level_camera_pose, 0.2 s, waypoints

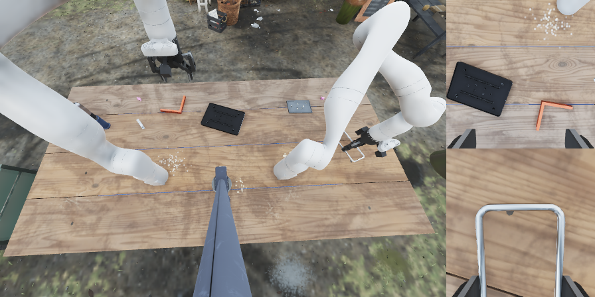R 674 725 294, 1 100 1, -93 1 -37, 77. L -168 417 444, 0 100 0, -100 0 -5, 85. Camera 800, 0 93 36, 100 0 0
R668681323501600501407501463077 L458604361500600500400500495085

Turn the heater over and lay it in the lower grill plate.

R661673326500600500416500445069
